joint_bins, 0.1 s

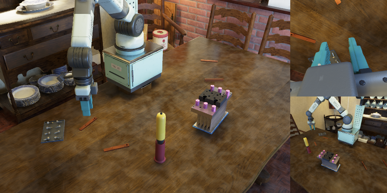R joints 77 41 19 96 -17 46 -91, 231 -490 211, 0 1 -100, 66 -75 0, 38. Camera 1024 -1010 877, -57 61 -55, 73 68 0

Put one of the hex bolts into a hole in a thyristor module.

137 131 128 127 127 127 116 103
